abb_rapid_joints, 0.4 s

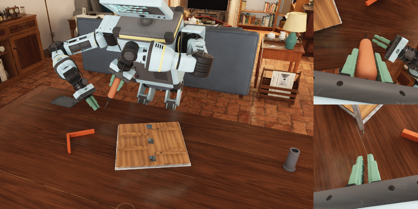R joints 87 64 -76 118 -84 46 -36, 447 -166 71, 12 68 -72, 98 -19 -2, 9. L joints 120 24 -80 98 -76 75 75, 478 -21 235, -8 -46 -88, 2 -89 46, 32. Torso joints 379. Base. Camera 1484 552 784, -82 -29 -50, -34 94 1
T_ROB_R: MoveAbsJ [87.5,63.7,-76.2,118.4,-84.3,46.1,-35.8], vmax, fine, tool0;
T_ROB_R: g_MoveTo 9.1;
T_ROB_L: MoveAbsJ [120.4,23.6,-80.0,98.0,-75.6,75.1,74.5], vmax, fine, tool0;
T_ROB_L: g_MoveTo 31.7;
Set_torso [379.3];
Set_base [0.0,0.0,0.0];

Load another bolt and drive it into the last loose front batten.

T_ROB_R: MoveAbsJ [88.5,74.5,-75.5,122.4,-84.3,55.5,-31.8], vmax, fine, tool0;
T_ROB_R: g_MoveTo 9.6;
T_ROB_L: MoveAbsJ [123.8,27.6,-80.8,96.4,-74.7,83.4,70.3], vmax, fine, tool0;
T_ROB_L: g_MoveTo 0.4;
Set_base [0.0,0.2,0.0];
